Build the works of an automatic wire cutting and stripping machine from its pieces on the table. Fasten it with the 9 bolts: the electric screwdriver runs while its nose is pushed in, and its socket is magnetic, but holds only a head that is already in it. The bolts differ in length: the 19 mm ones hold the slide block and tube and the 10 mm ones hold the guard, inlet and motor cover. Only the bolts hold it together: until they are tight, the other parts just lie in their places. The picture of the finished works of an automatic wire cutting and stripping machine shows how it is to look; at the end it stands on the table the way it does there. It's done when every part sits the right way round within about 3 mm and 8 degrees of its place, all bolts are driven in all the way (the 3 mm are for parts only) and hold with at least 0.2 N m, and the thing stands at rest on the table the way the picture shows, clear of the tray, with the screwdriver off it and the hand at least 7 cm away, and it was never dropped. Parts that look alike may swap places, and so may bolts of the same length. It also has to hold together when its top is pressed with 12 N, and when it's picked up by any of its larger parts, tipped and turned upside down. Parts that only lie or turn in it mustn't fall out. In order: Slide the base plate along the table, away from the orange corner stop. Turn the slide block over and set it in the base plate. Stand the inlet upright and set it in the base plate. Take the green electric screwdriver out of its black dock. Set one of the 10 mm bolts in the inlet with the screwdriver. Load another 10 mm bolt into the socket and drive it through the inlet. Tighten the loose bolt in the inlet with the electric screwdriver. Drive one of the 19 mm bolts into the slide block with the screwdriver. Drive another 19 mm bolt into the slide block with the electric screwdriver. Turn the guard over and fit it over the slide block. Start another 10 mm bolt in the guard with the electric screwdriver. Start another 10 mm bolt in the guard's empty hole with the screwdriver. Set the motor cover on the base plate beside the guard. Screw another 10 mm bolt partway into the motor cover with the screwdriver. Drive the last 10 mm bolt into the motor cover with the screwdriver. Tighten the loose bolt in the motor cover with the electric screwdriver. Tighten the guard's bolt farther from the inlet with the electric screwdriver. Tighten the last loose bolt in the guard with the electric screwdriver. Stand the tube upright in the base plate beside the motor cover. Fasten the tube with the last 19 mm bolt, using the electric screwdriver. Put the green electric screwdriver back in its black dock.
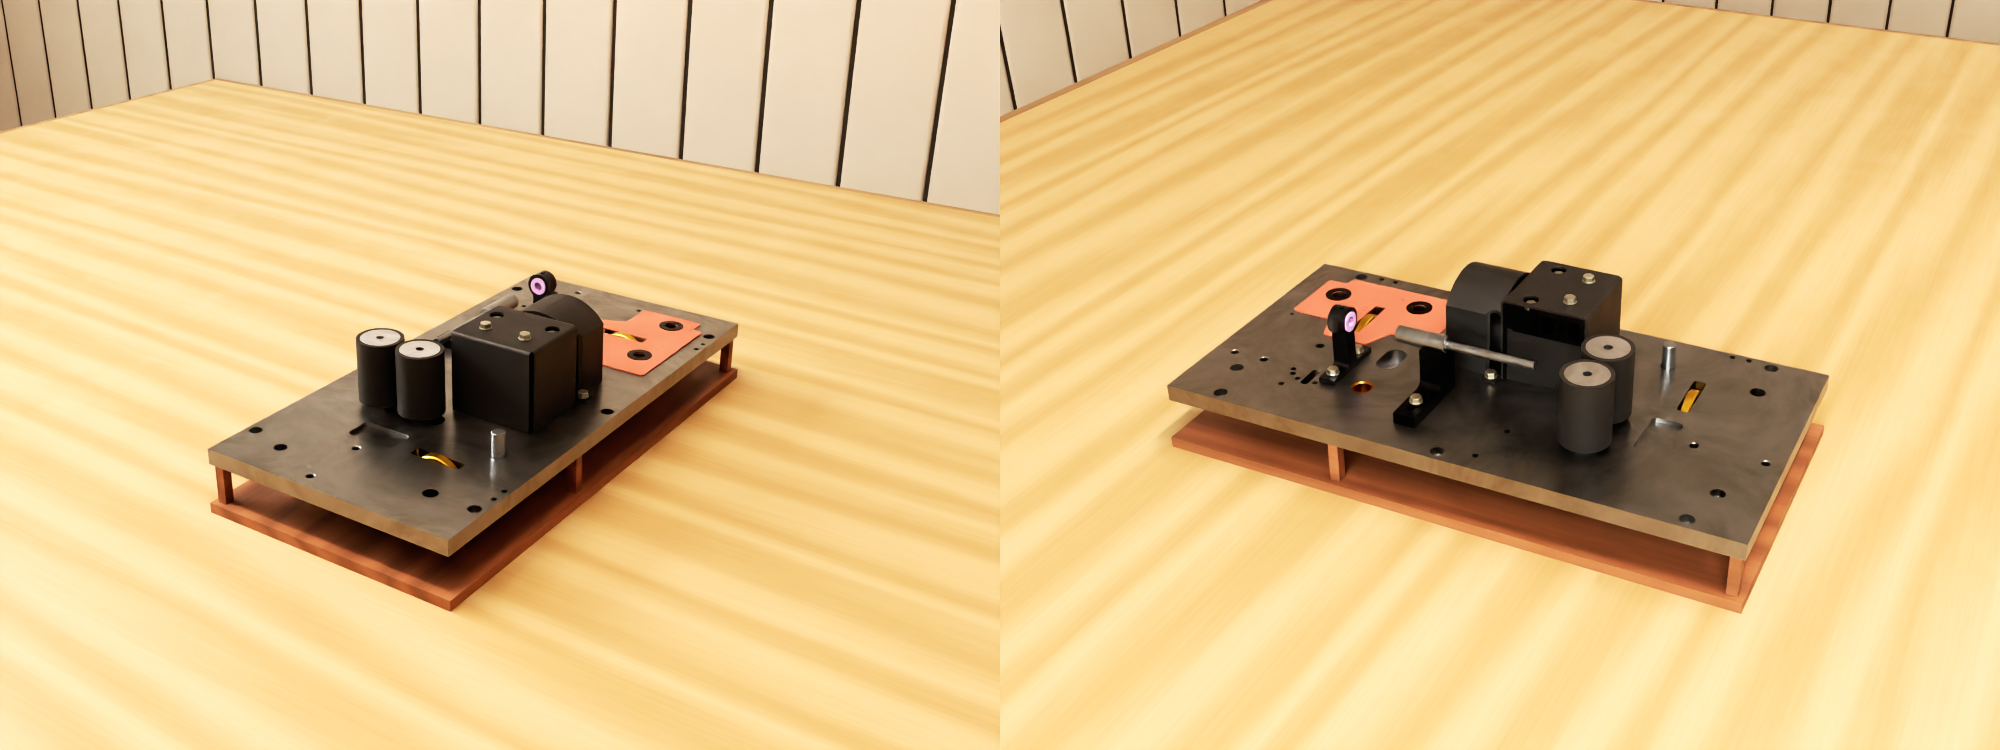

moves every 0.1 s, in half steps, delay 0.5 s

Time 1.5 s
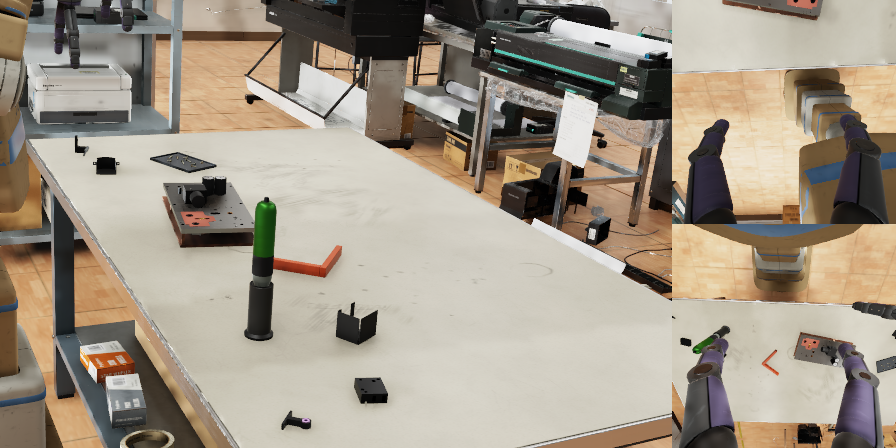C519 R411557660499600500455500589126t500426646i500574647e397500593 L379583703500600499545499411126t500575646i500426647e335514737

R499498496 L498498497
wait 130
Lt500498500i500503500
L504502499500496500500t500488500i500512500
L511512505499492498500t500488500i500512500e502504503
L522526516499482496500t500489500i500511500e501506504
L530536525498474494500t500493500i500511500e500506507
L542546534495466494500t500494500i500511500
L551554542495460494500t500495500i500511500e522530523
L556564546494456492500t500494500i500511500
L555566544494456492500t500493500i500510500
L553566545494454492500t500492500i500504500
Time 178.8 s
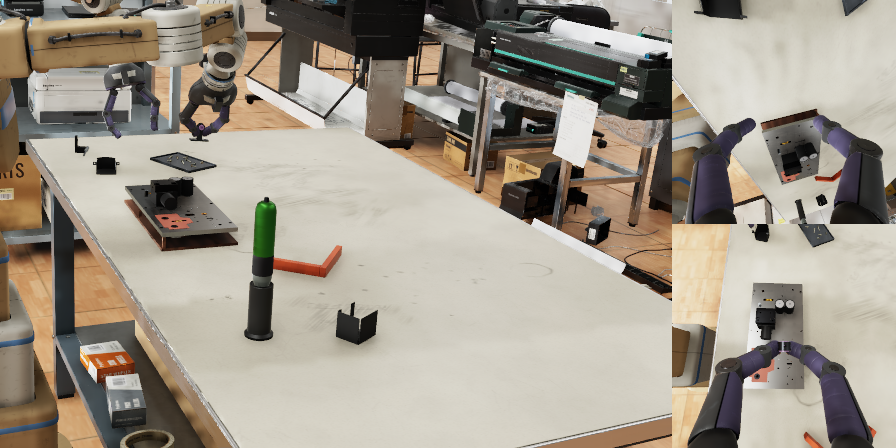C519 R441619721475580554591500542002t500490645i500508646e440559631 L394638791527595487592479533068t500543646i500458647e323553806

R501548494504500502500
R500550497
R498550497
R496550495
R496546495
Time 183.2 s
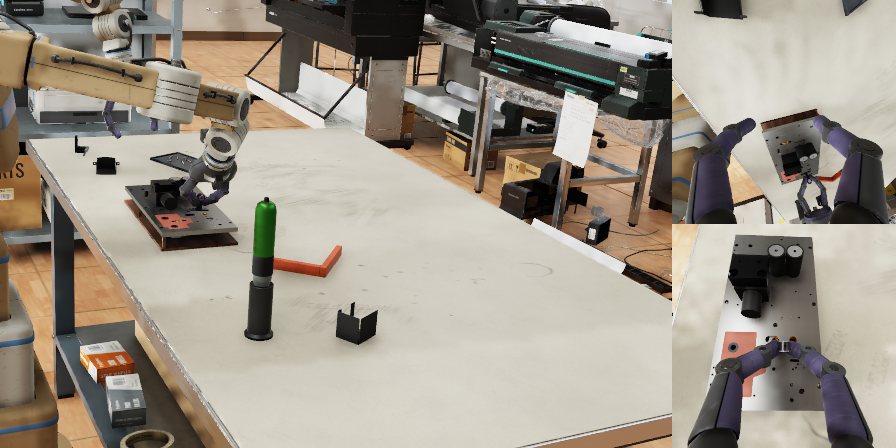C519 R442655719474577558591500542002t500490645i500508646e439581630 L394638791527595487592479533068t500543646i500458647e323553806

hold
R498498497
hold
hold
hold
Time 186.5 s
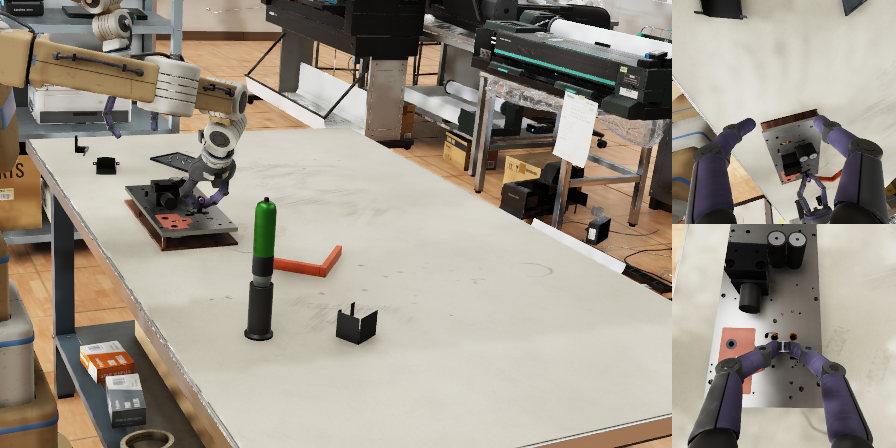C519 R442657719476582553591499542002t500490645i500508646e438580634 L394638791527595487592479533068t500543646i500458647e323553806

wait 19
Rt500504499i500492497
Rt500501500i500499500
Rt500498500i500502500
Rt500497500i500504500
Rt500492500i500509500
Rt500491500i500510500
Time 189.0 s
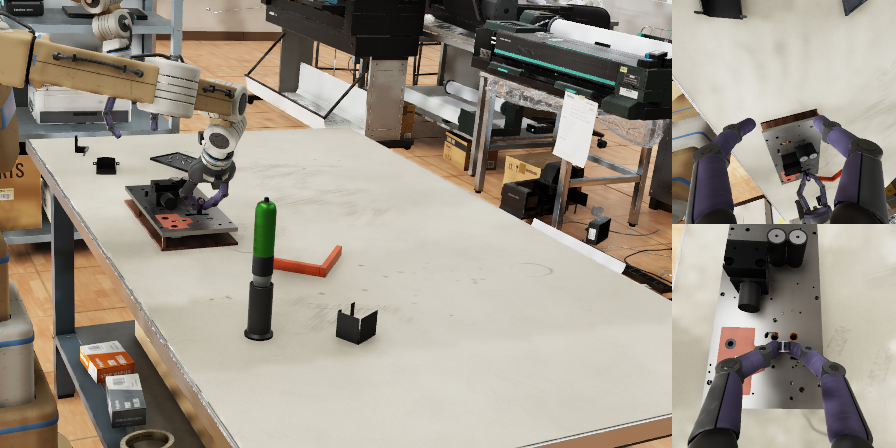C519 R442657719476582553591499542002t500490645i500508646e438580634 L394638791527595487592479533068t500543646i500458647e323553806

hold
Rt500498500i500504500
hold
hold
R500496497
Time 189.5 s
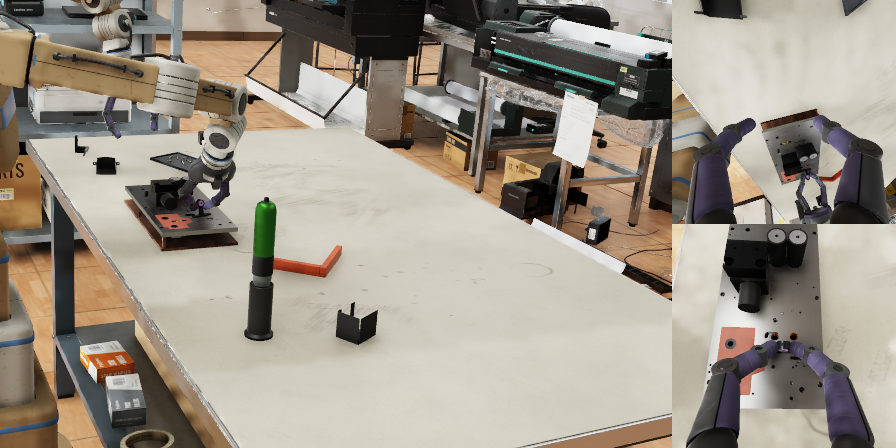C519 R442657719476582553591499542014t500483646i500514646e438580634 L394638791527595487592479533068t500543646i500458647e323553806

R500494497
R498492497
hold
hold
hold
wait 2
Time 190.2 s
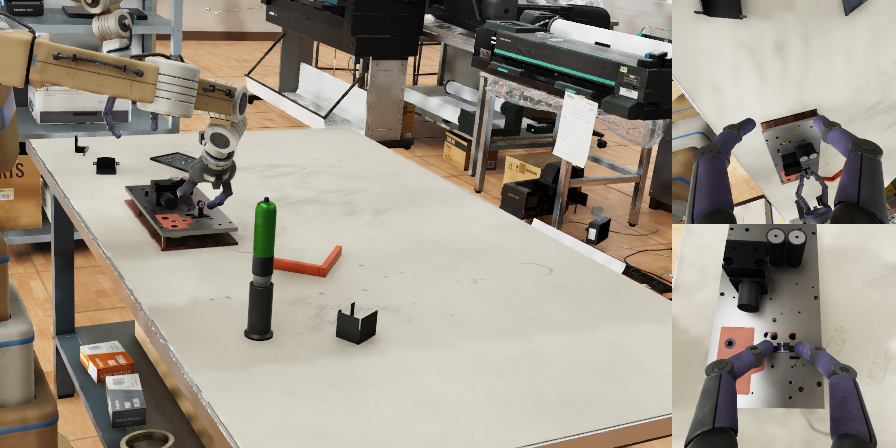C519 R443657719476582553591499542024t500480646i500520647e438580634 L394638791527595487592479533068t500543646i500458647e323553806

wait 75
R499494496
R501488494
R503476488t500488500i500512500
R502464479502502499500t500487500i500513500
R500458463505506494500t500490500i500511500
R497458445511510487500t500492500i500510500
R490464425515514479500e511496383
R480474408520518473500
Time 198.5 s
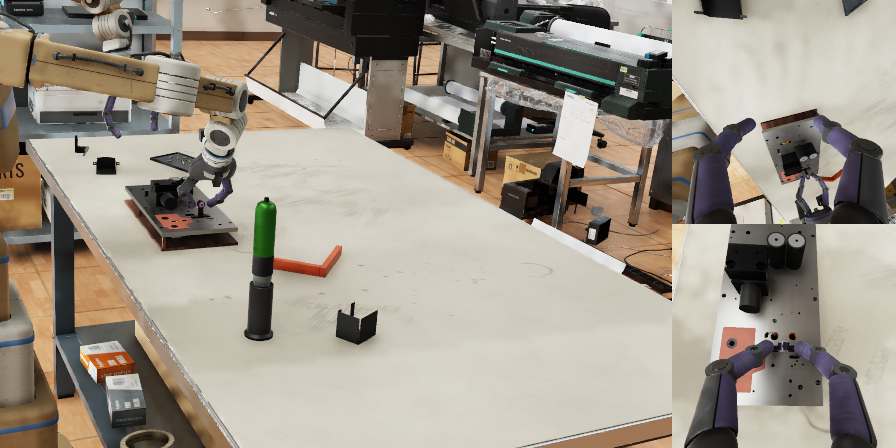C519 R443655719476582553591499542024t500479646i500520647e438579633 L394638791527595487592479533068t500543646i500458647e323553806

R473484398524520472500t500498500i500502500
R470492388529522472500
R470494388530524473500
R471494385533524474500
R479494389533522478500
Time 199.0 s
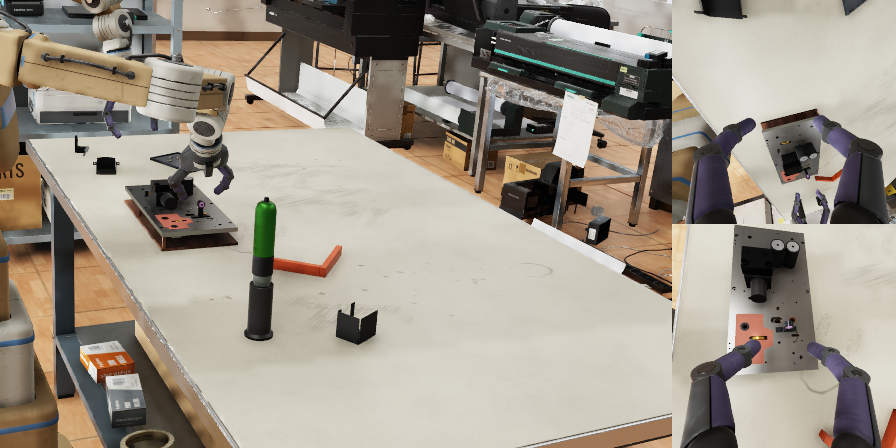C519 R443646706491579561593484534056t500464646i500536647e442577614 L394638790527595486592479533068t500543646i500458647e324553806

R486496386533522478500
R496496389535522480500
R505494392534522482500
R514494391533520488500
R517494391534520492500
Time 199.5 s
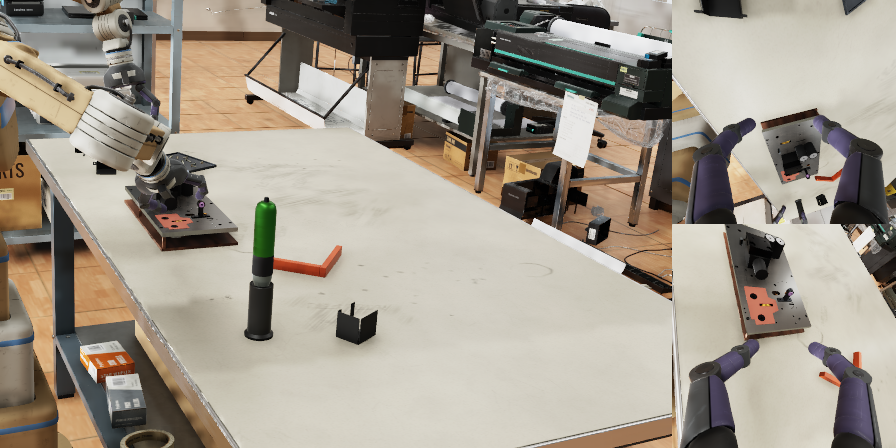C519 R437643679522560577590457507058t500463646i500537647e429584574 L394638790527595486592479533068t500543646i500458647e324553806

R521494393532520496500
R525494395530518503500
R533494399528518507500
R541492403525518514500
R550490409523518518500
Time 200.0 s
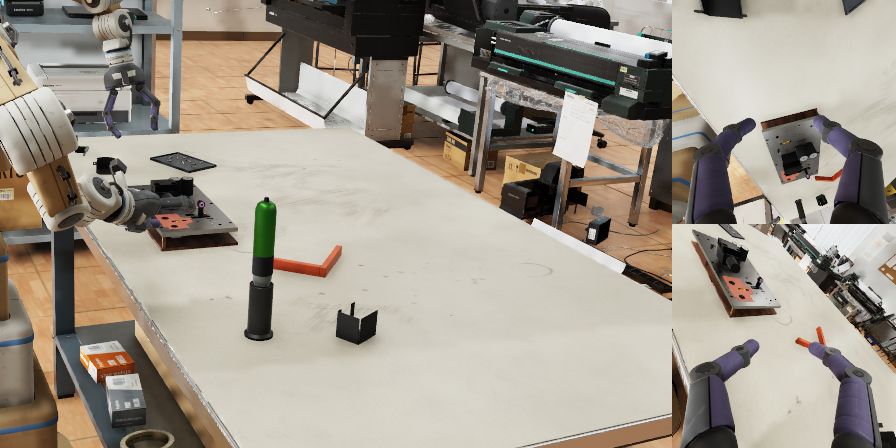C519 R439641651544533584583449477058t500463646i500537647e409580552 L394638790527595487592479533068t500543646i500458647e324553806

R559488415521518522500
R565486420518518524500
R571484421516520528500
R567484429511520529500
R560484439509518526500e487476492
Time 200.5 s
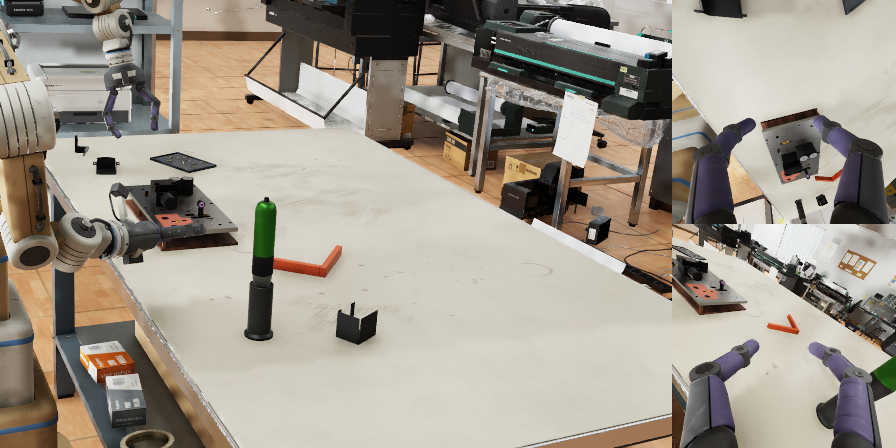C519 R448639624556518581580464452058t500463646i500537647e404576549 L394638790527595487592479533068t500543646i500458647e324553806

R548486450505514521500
R531490465503510515500
R515490479503506508500
R504498492
R499498498500502500500
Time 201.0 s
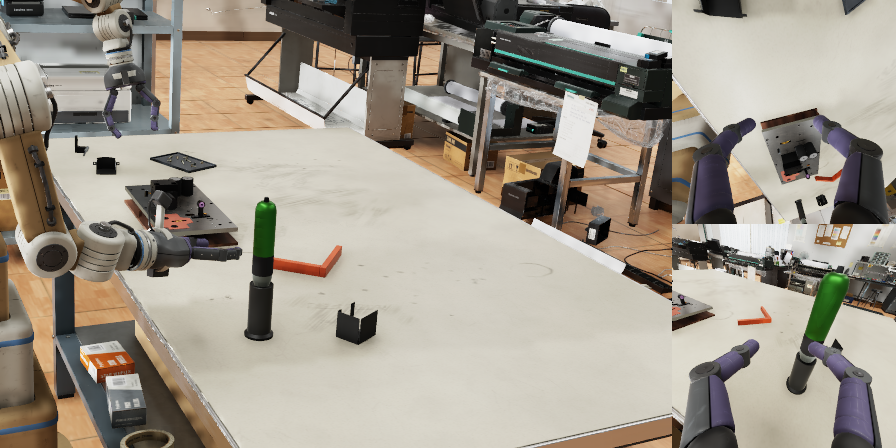C519 R466636604564521574577491436058t500463646i500537647e403570547 L394638790527596487592479533068t500543646i500458647e324553806

hold
hold
hold
hold
hold
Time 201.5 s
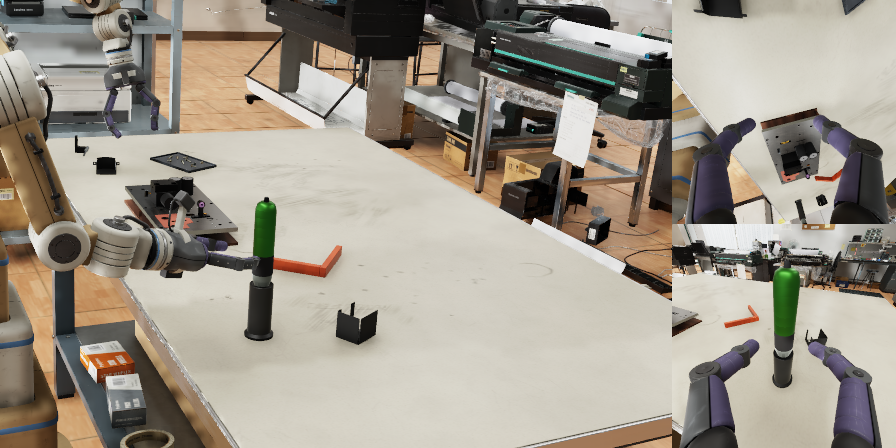C519 R473635597566525571573500432058t500463646i500537647e401568546 L394638790527595487592479533068t500543646i500458647e324554806

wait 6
R500498503
R503500508
R509504513
R518508521
R524512527
R527512530
R524508527
R518504521
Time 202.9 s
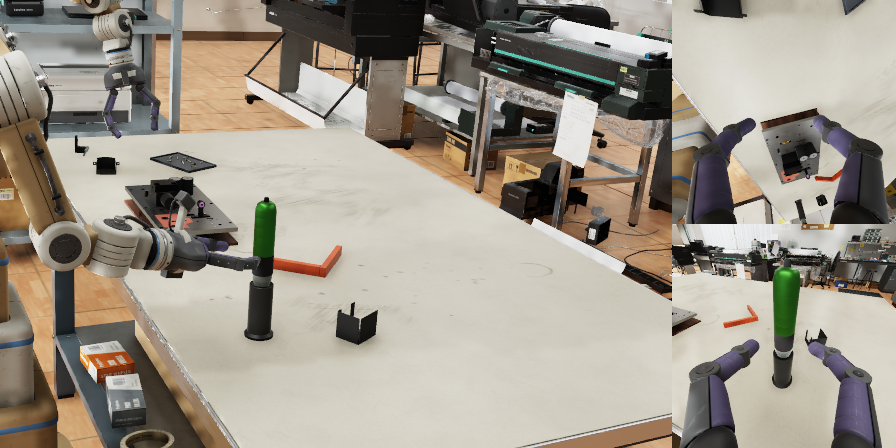C519 R473635598566525570573500431058t500463646i500537647e402568546 L394638790527596487592479533068t500543646i500458647e324554806

R512502516
R508500511
R506498508
hold
R498498501
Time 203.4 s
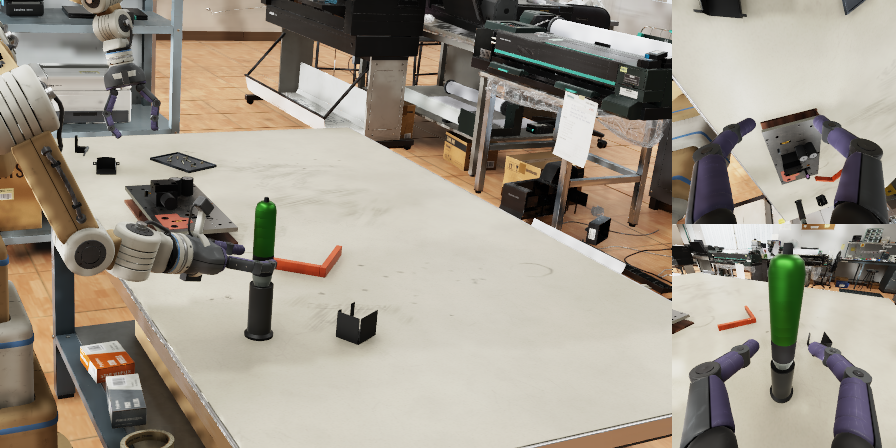C519 R480639604566525571573500431058t500463646i500537647e405573548 L394638790526596487592479533068t500543646i500458647e324554806

hold
hold
hold
hold
hold
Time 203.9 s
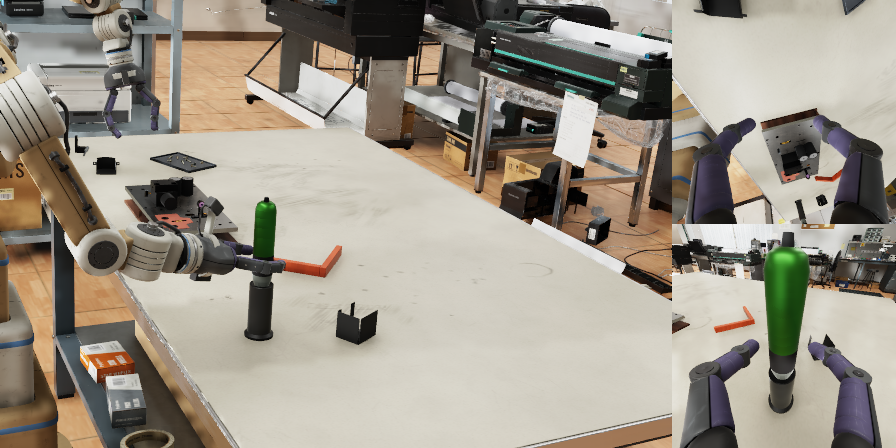C519 R482639607567525570573500431058t500463646i500537647e406575549 L394638790527596487592479533068t500543646i500458647e324554806

hold
hold
hold
R496494501
R493490500
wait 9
Rt500501500i500499500
Rt500505500i500495500
hold
Rt500505500i500495500
Rt500505500i500495500
Rt500505500i500495500
Rt500505500i500495500
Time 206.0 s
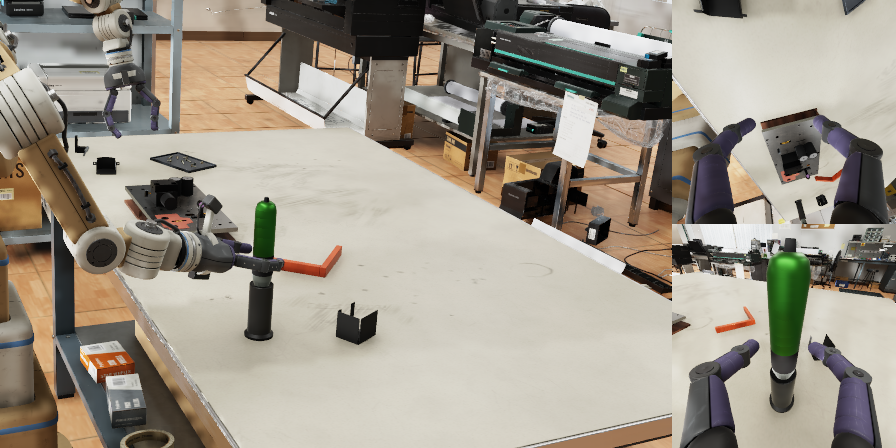C519 R482639607567525570573500431058t500463646i500537647e405574549 L394638790526596487592479533068t500543646i500458647e324554806

Rt500505500i500495500
Rt500505500i500495500
Rt500505500i500495500
Rt500505500i500495500
Rt500501500i500498500
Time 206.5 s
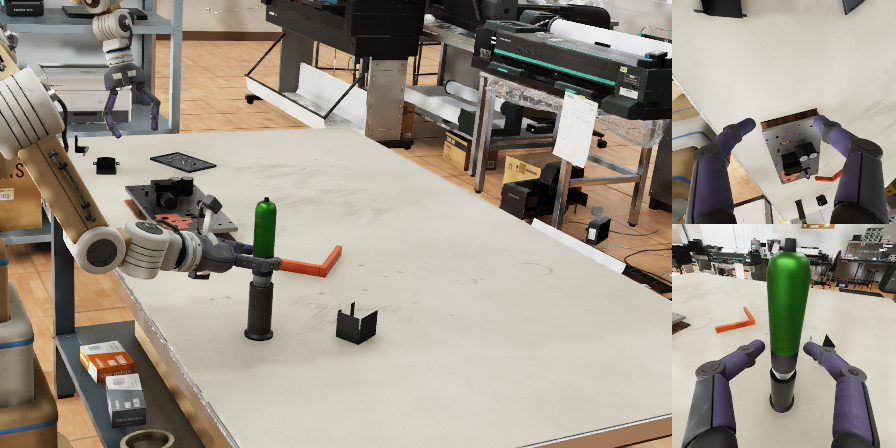C519 R482639607567525570573500431043t500470646i500530647e405574549 L394638790526596487592479533068t500543646i500458647e324554806

Rt500512496i500482494
Rt500522490i500467484
Rt500528486i500459477
Ri500460479
Rt500528487i500460478
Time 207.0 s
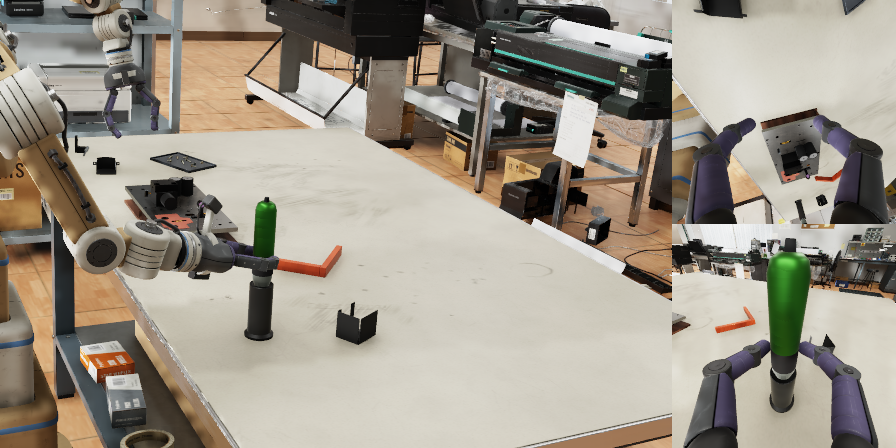C519 R482639607567525570573500431031t500477646i500524647e405574549 L394638790526596487592479533068t500543646i500458647e324554806

hold
hold
hold
hold
hold
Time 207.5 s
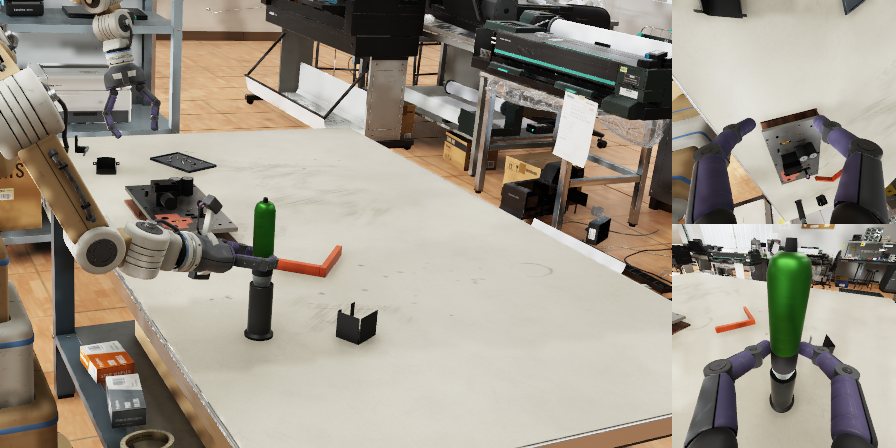C519 R482639607566525570573500431027t500479645i500523646e405574549 L394638790526596487592479533068t500543646i500458647e324554806

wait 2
Ri500459478
R498494501
R498490501
R498482501
R497470500
R496456501
R495442504
R499426506e469460485
R501416504
R500412503
R499418498e457472485
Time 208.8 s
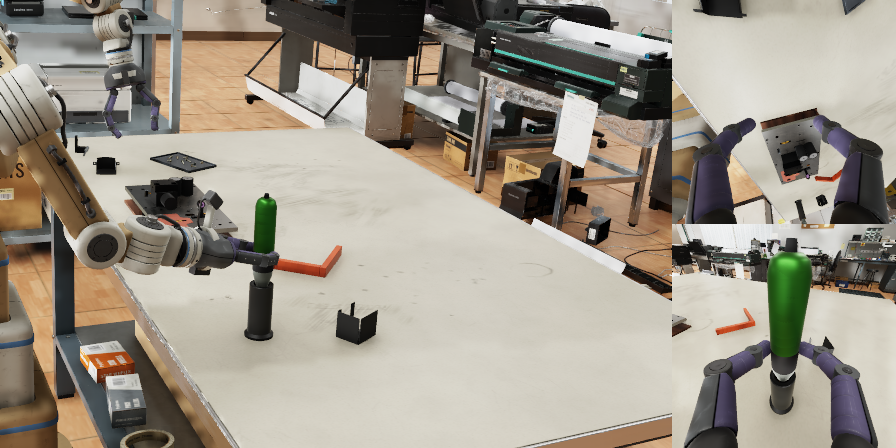C519 R482636607567525570573500431027t500479645i500523646e405572548 L394638790526596487592479533068t500543646i500458647e324554806

R498432497e454494484
R498450497e465506489
R495474496
R497482500
hold
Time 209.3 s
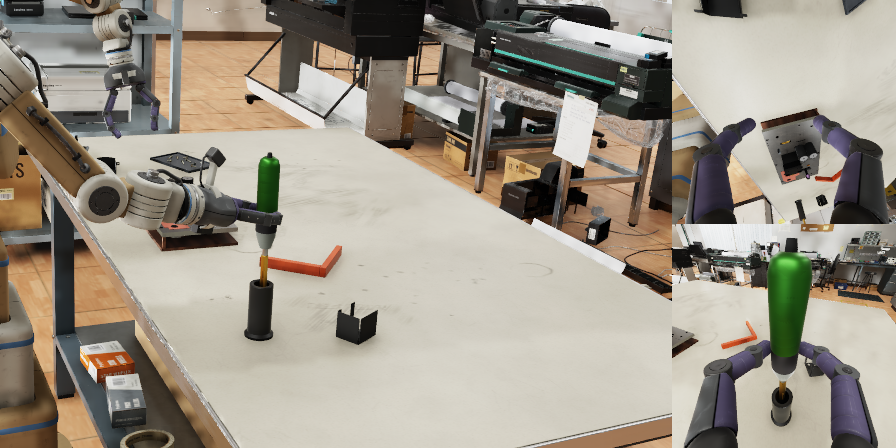C519 R482619608567525570572500431027t500479645i500523646e397561545 L394638790526596487592479533068t500543646i500458647e323555806

hold
hold
hold
R496494501
hold
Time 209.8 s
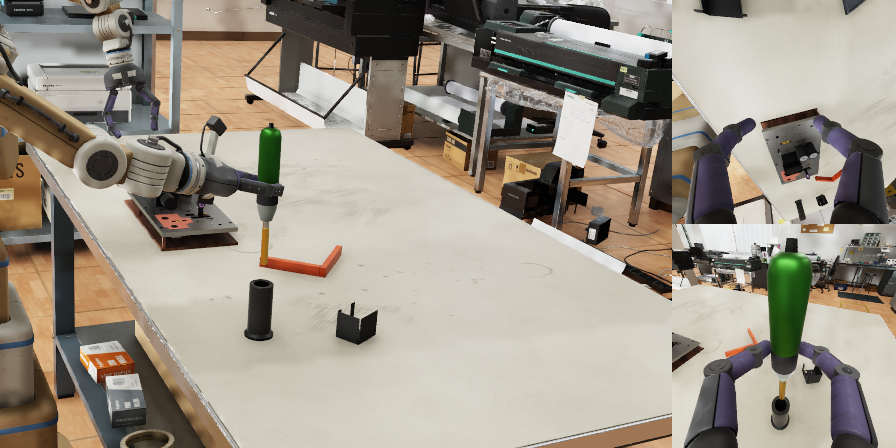C519 R482609607567525570573500431027t500479645i500523646e389560542 L394638790526596487592479533068t500543646i500458647e323555806

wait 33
Rt500527488
hold
hold
hold
hold
hold
hold
hold
hold
Lt500504501i500495501
Lt500515503i500485502
Lt500525502i500475501
Lt500524500i500473499
Lt500517497
Lt500509497
Li500497499
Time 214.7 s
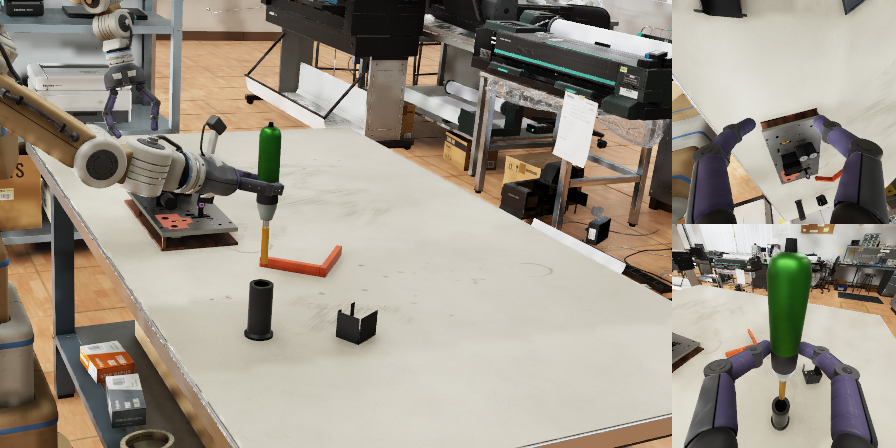C519 R482609607566525570573500431027t500479645i500522646e389560542 L394638790526596487592479533069t500543646i500458647e323555806

hold
hold
hold
hold
hold
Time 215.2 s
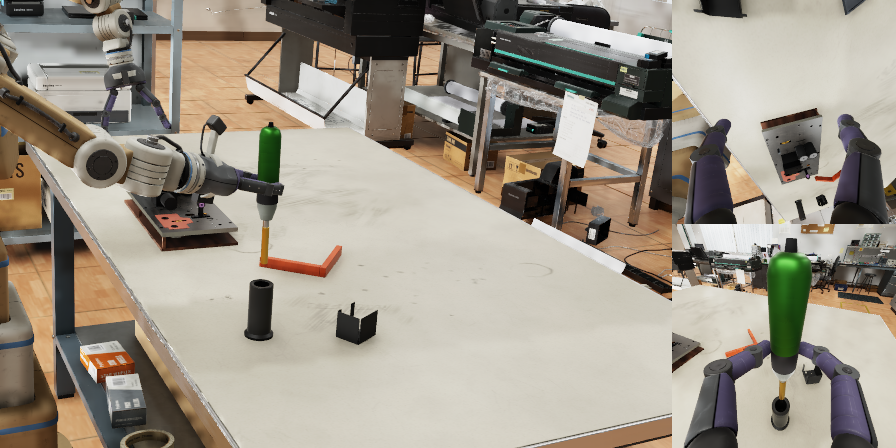C519 R482609607566525570573500431027t500479645i500522646e389560542 L394638790526596487592479533126t500573647i500427647e323555806

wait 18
R495496504499498498500 L496500505500498500500
R493494508495494496500 L494506512500494503500
R486494518491486491500 L490514524500486507500
R475492530488478487500 L489522540501478512500
R464494546484470482500 L489530555502472516500
R456496559481462477500 L484538566503466520500
R448498568481460474500 L483540572503462520500
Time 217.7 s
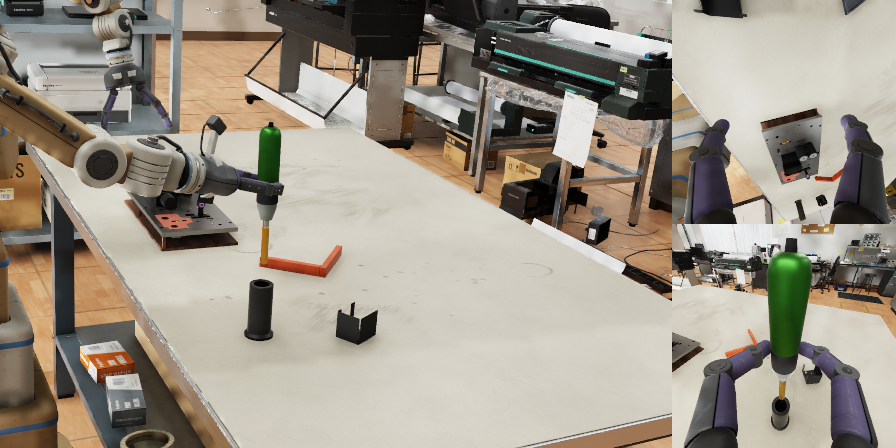C519 R482609607566525571573500432027t500479645i500522646e389560542 L394638790526596487592479533126t500575646i500426647e323555806

R441498575483460473500 L484542573505460521500
R436498582486462473500 L484540569507460520500
R435498584490464475500t500527487 L488536561507464517500
R434500586490464475500 L492530550507472512500
R437504586491466477500 L494520536506480508500
